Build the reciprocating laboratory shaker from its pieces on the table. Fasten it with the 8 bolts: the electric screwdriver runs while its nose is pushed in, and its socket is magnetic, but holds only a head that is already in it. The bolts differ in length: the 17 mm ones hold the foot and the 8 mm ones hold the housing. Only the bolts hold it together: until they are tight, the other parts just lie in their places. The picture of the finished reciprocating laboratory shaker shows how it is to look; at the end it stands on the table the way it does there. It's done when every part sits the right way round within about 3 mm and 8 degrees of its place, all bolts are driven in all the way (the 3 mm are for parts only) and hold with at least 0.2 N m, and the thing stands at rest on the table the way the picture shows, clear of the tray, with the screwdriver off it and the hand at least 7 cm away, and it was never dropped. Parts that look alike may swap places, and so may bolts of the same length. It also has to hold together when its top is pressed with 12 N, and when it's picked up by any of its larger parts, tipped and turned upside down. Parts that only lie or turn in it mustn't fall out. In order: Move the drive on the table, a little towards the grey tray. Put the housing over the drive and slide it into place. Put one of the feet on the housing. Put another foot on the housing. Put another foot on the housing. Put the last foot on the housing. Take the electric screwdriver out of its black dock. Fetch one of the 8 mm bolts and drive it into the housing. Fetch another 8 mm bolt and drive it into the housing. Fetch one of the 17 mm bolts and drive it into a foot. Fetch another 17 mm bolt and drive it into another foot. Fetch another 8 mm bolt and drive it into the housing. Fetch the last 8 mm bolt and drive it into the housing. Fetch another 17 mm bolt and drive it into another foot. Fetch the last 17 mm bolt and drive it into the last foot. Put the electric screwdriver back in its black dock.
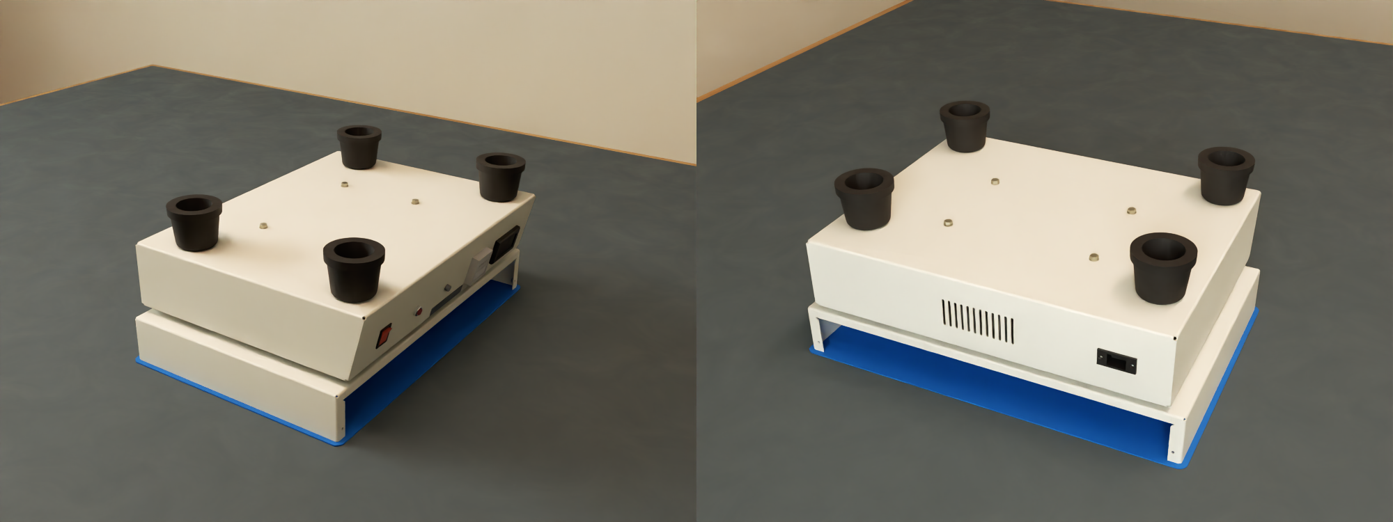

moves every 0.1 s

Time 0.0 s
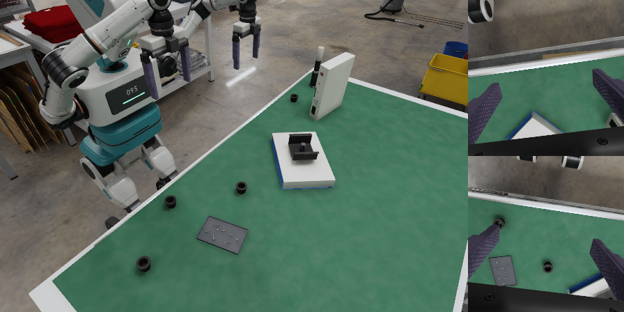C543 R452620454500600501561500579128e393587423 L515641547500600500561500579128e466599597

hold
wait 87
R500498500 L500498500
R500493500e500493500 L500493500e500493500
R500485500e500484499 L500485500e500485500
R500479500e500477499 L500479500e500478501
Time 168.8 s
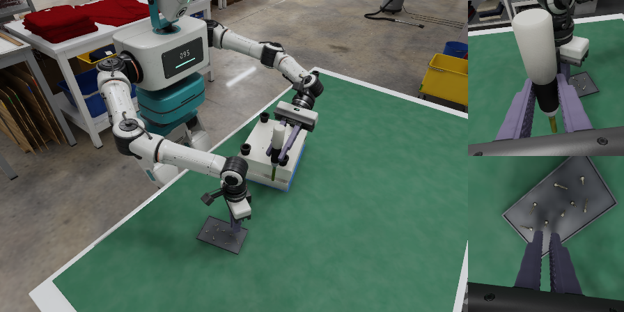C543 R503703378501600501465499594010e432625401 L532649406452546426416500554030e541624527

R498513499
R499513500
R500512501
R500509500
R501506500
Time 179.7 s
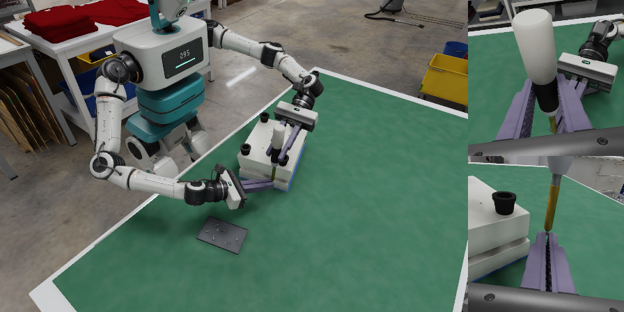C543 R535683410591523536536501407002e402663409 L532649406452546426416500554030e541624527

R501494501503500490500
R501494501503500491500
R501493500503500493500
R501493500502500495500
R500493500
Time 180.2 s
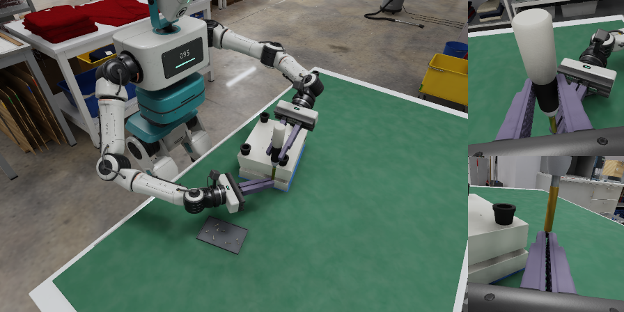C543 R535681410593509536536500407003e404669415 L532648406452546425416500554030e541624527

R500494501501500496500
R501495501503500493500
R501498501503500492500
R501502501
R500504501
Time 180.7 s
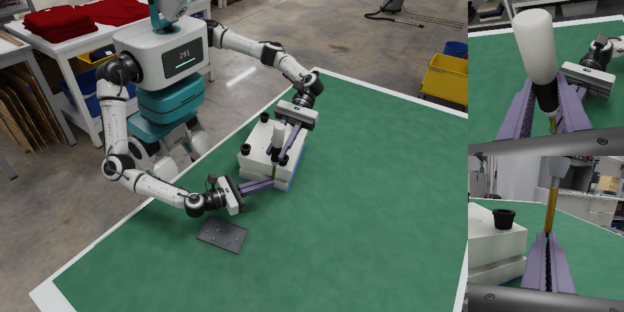C543 R535681410593500536536500407003e405673419 L532648406452546425416500554030e541624527

hold
hold
R500500500
hold
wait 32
R500500500501500500514
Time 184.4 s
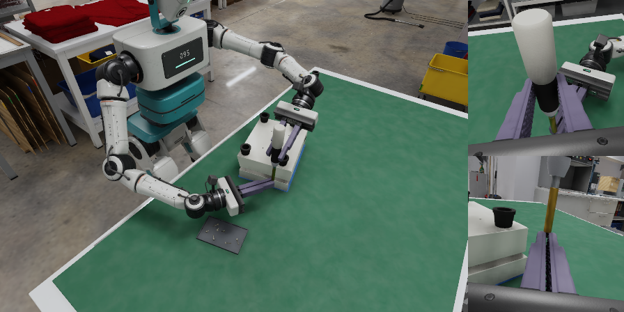C543 R535681410593500536536500407002e406673419 L532649406452546426416500554030e541624527

hold
hold
hold
hold
R500500501
hold
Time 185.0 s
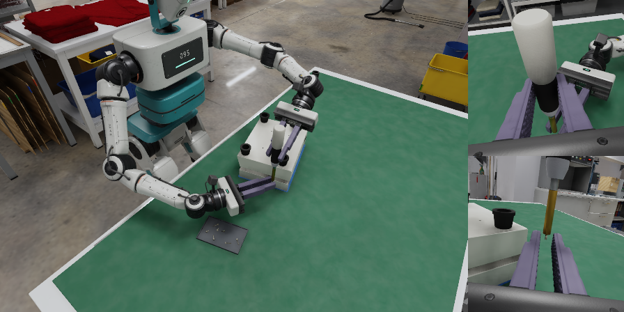C543 R536681410593500536536501407016e406674419 L532650406452546426416500554030e541624527

R497501499 L500496500
R494502498 L500493500
R489504497502499502500 L498490505
R485506497504497505497 L496489511500501500500
R482509498509495510509 L496491521499502500500
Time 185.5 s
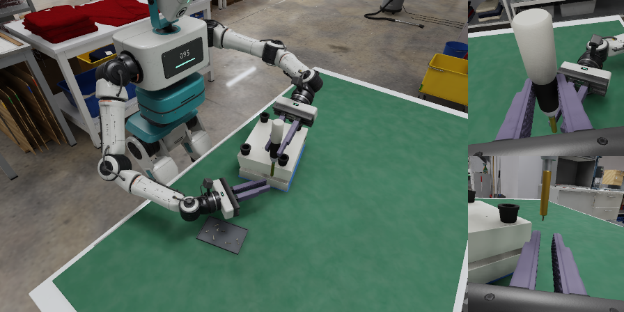C543 R530684409592503539539507408016e403673418 L531646409451546426417500555030e543623530

R480511498513494515500 L495494531
R478512498516493520500 L495498540500502501500
R477513499518493524500 L496502546500504501500
R477514498517496527497 L502505548500504500500
R478513497516499529496 L508507548500504500500e507504541
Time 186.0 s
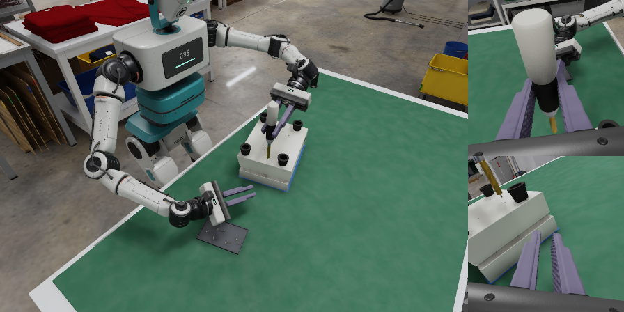C543 R518691407581527552534552421015e398662408 L530647433448546428419501559030e550626552

R478511495515503529509 L514506547500505501500
R479511494513506529500 L520506545500505501500
R480511494512508530497 L524506543501504500500
R480510492511511530497 L527503542500504500500
R480508491510514529500 L528503542500504500500
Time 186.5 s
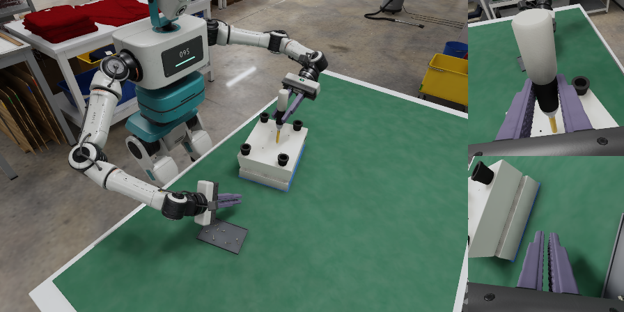C543 R506697404565556551484575436007e395648401 L542650457443546432424500565030e551628570

R481507490509516528503 L528502541500504501500
R483507490508518527500 L526501537500503501500
R483507489507519526500 L523501532500503500500
R484505489506521525500 L516501523
R485504488504523524500 L510500515500501500500
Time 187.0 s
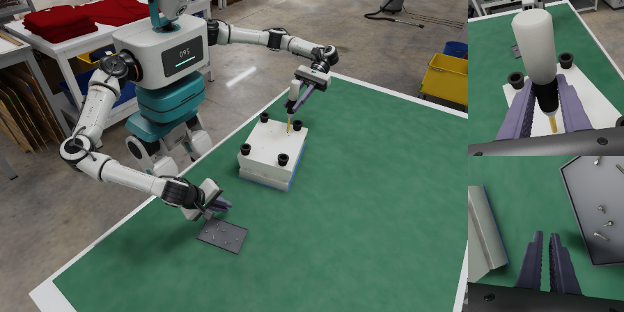C543 R497701398549577540434563459010e394638398 L553651473439546435427499568030e550628578

R485504488503524523500 L505500508
R486503488502525522500
R487502488501526521500
R487501488500527520500
R488501488499528518500
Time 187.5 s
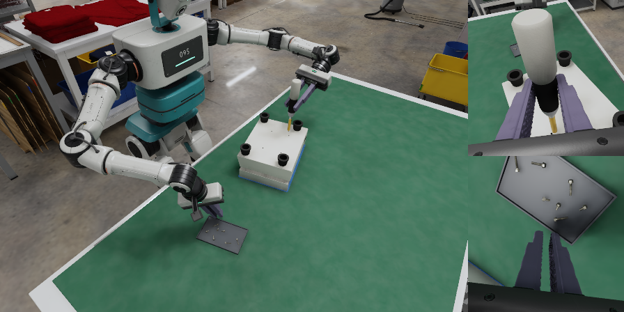C543 R489702391527594522404526507010e397632396 L554651475439546435427499568030e550628578

R489500488498529517500
R491499488497530516500
R492499488496529515500
R492499489496526513500
R493498491496523511500
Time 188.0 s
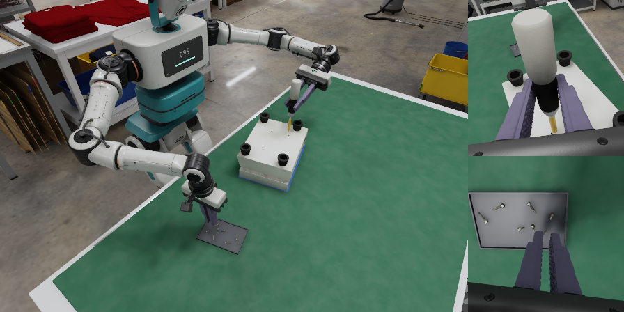C543 R484702384507600506417503556010e404629395 L554651475439546435427499568030e550628578

R495498494496517508500
R497499496497511505500
R499499498499505503500
hold
R500500500500500500500
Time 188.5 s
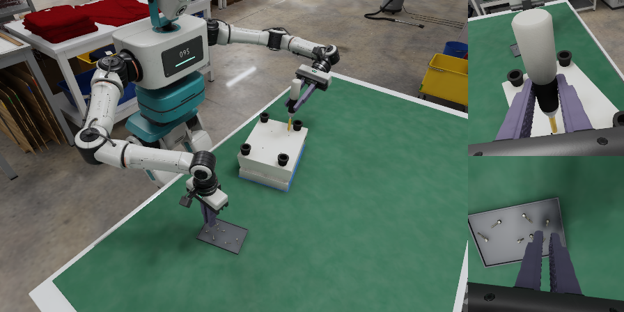C543 R483701382500600502426499567010e409628395 L554651475439546435427499568030e550628578

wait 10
L500500499
L500503498
L500505498
L500506498
L500505498
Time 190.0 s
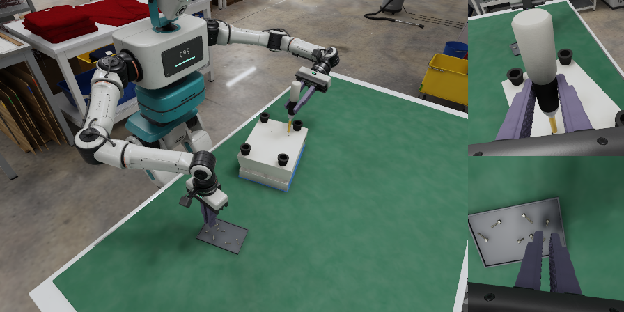C543 R483701382501600502426499567010e408628395 L554653475439546435427499568030e550629577

L500503499
L500501500
L500501500
hold
hold
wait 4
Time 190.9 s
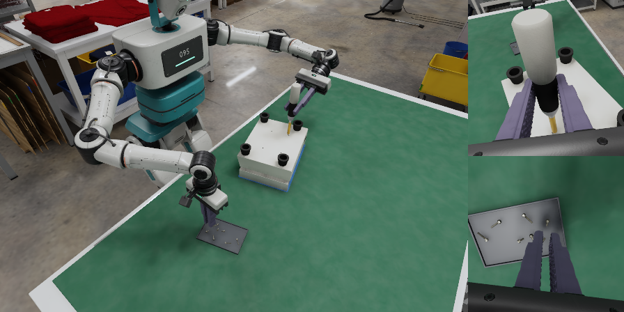C543 R483701382501600502426499567010e408628395 L554654474439546435427499568030e550629577

hold
hold
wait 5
L501499499
L501498498
L501498497
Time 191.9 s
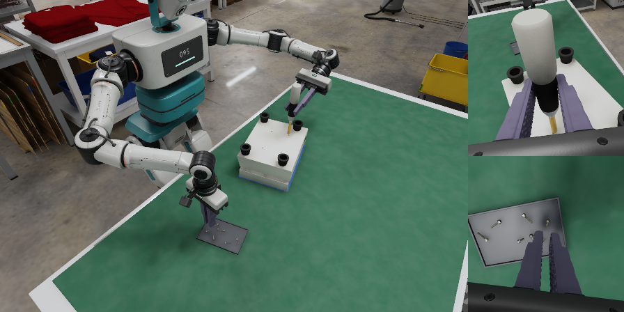C543 R483701382501600502426499567010e408628395 L555654474439546436427499568030e550629577

L501499498
L501500499
hold
L500501500
L500501500e501498501
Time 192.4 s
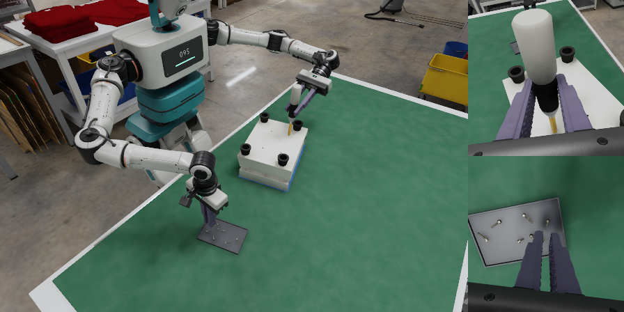C543 R483701382501600502426499567010e408628395 L555655473439546435427499568030e550629576

L500502500
hold
L500500500
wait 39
L500501500
hold
L500503500
L500504500
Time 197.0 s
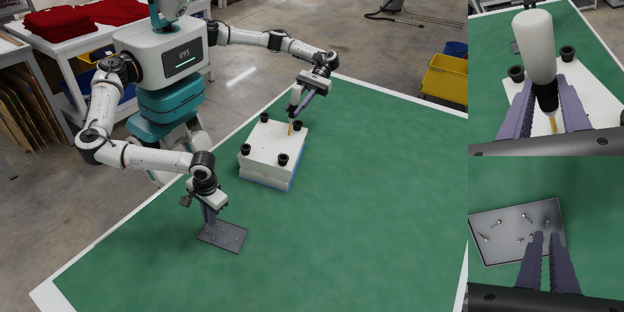C543 R483701382501600502426499567010e408629395 L555655473439546435427499568030e551629576

L500505500
L500505500
L500506500
hold
hold
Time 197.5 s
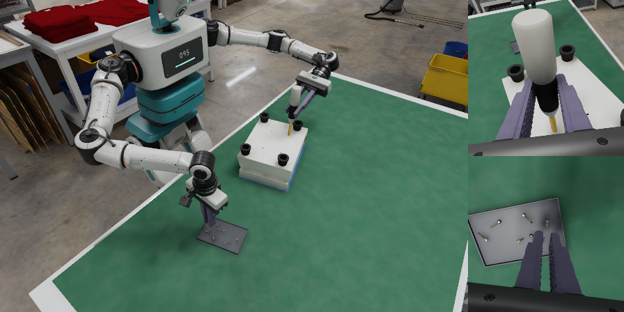C543 R483701383501600502426499567010e408629395 L555656473439546435427500568030e550630576

hold
hold
hold
hold
hold
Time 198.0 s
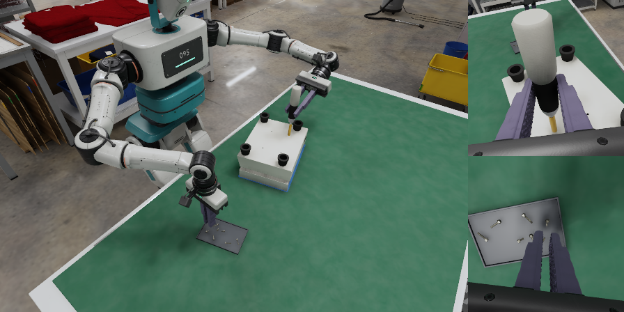C543 R483701383501600502426499567010e408629395 L555656473439546435427500568030e550630576

hold
hold
hold
hold
hold
